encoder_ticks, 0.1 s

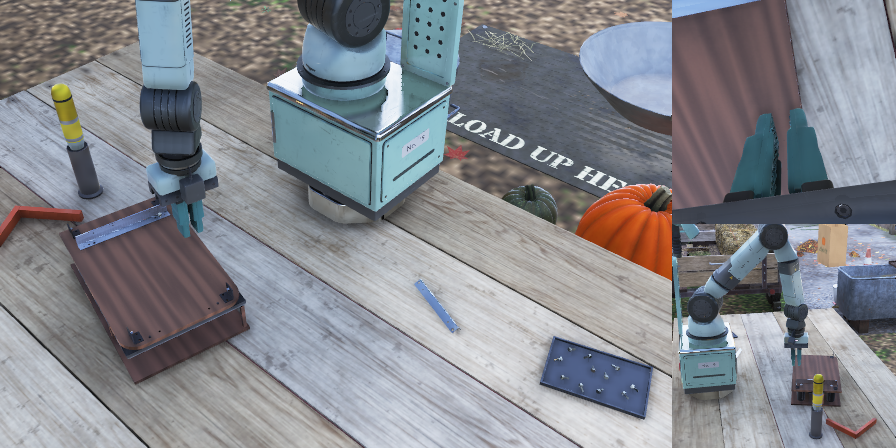R joints 14 38 12 132 -43 12 -38, 352 -54 116, 3 -2 -100, -97 24 -3, 12. Camera 835 708 871, -56 -51 -66, -67 75 -1
2209,2476,2189,3554,1560,2186,1614,12

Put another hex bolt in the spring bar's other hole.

2082,2474,2162,3564,1583,2169,1699,12
